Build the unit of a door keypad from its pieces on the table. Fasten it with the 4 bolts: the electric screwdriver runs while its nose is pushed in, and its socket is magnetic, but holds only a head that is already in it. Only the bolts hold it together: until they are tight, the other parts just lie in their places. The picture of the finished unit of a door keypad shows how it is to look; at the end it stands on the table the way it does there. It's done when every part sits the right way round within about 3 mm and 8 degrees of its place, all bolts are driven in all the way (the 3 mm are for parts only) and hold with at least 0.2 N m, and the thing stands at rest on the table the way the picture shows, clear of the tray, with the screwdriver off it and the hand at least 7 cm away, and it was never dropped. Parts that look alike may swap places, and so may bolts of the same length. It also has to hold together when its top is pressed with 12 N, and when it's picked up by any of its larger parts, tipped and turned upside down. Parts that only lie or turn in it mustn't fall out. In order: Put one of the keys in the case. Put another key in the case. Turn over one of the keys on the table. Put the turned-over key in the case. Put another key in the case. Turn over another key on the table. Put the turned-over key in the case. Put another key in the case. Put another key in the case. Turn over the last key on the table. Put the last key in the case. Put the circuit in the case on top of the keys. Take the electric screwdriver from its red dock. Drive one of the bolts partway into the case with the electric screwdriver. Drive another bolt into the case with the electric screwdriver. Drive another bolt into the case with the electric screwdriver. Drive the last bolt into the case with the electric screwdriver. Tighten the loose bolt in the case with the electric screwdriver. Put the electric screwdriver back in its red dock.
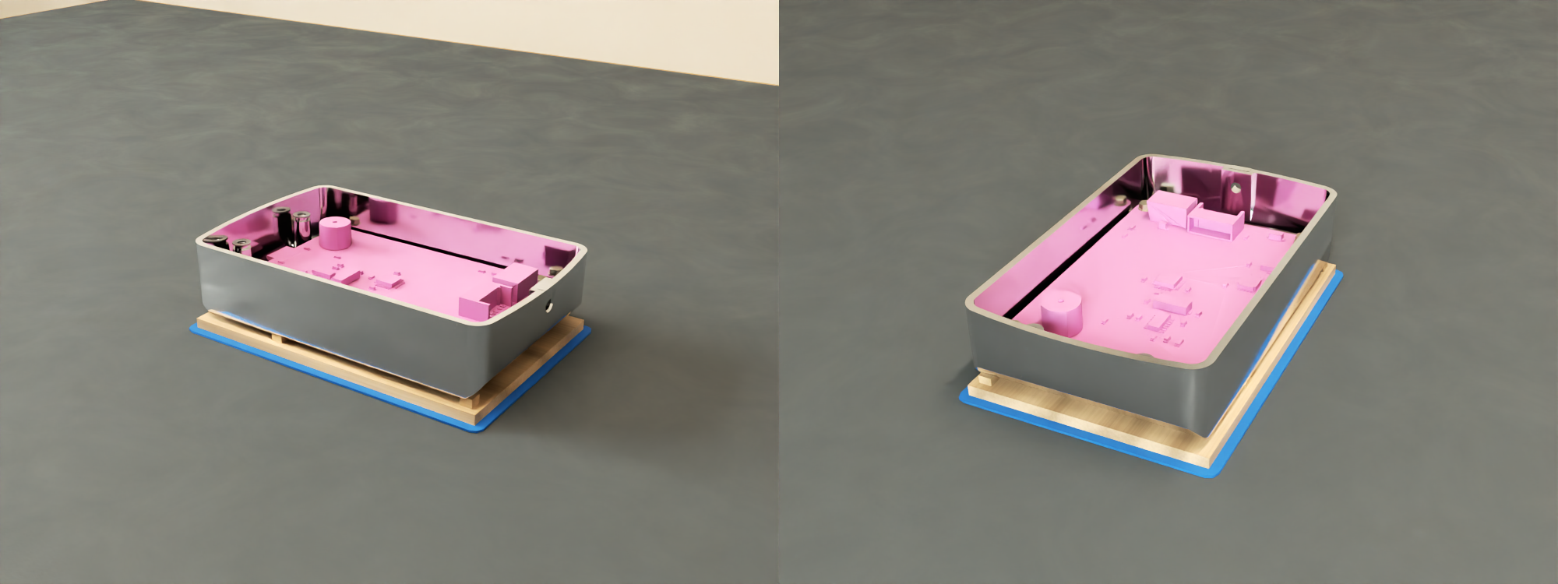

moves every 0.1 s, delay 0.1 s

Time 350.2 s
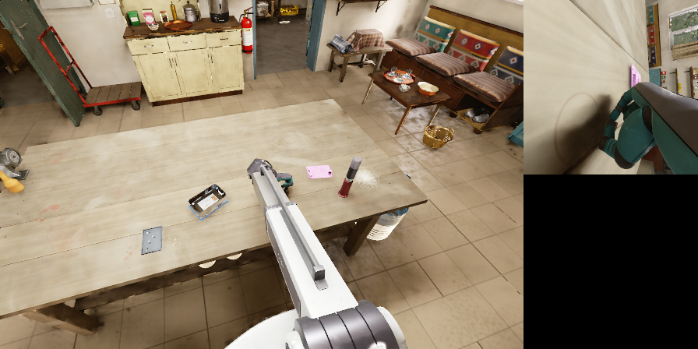C548 R530726424542582462561506579000t517536604i519559604m507533572r492529565l483531558e502672396

R500500501495492492500
R500500500495492492500
R500501499496492493500t500503498
R500502500497492492500
R500501500497491492500
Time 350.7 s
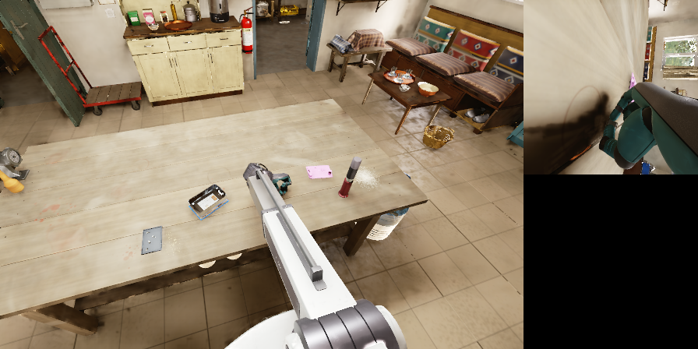C548 R531726424560571463548505588000t517536604i519559604m507533572r492529565l483531558e497677394

R500501500497491492500
R501501500497492492500
R501501501497492491500
R500501500497492492500
R499502500497492492500
